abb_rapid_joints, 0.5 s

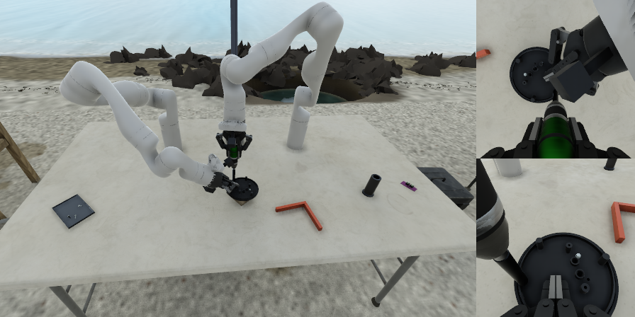R joints -20 62 -50 102 -8 39 108, 428 -41 80, -29 69 -66, 92 40 0, 0. L joints 22 36 -45 85 27 69 119, 383 -37 211, 1 0 -100, -18 -98 0, 30. Camera 1085 -98 741, -78 9 -62, 9 100 2
T_ROB_R: MoveAbsJ [-20.2,62.1,-49.6,101.8,-8.0,38.6,107.5], vmax, fine, tool0;
T_ROB_R: g_MoveTo 0.0;
T_ROB_L: MoveAbsJ [22.1,36.5,-45.0,85.2,27.0,69.3,119.1], vmax, fine, tool0;
T_ROB_L: g_MoveTo 29.8;

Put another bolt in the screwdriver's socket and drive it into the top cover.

T_ROB_R: MoveAbsJ [-19.8,62.6,-49.1,102.0,-7.8,38.1,107.5], vmax, fine, tool0;
T_ROB_L: MoveAbsJ [22.3,36.6,-44.8,85.7,27.3,68.8,118.8], vmax, fine, tool0;
T_ROB_L: g_MoveTo 0.1;
